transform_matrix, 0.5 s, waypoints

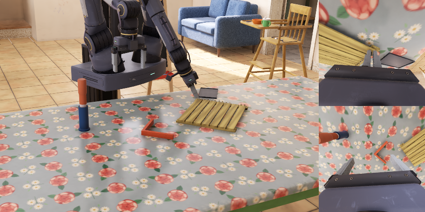R 433 -372 1022, 0 0 -100, 34 94 0, 110. L 452 70 798, 28 33 -90, -76 65 1, 6. Base. Camera 1514 -1470 1446, -60 72 -36, 76 65 2
right matrix: -0.940 0.340 0.003 0.433 0.340 0.940 0.002 -0.372 -0.002 0.003 -1.000 1.022; gripper: 0.110
left matrix: -0.589 -0.759 0.277 0.452 -0.682 0.651 0.335 0.070 -0.434 0.008 -0.901 0.798; gripper: 0.006
base: 0.000 0.000 0.000

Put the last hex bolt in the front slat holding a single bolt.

left matrix: -0.589 -0.759 0.277 0.452 -0.682 0.651 0.334 0.071 -0.434 0.008 -0.901 0.793; gripper: 0.000
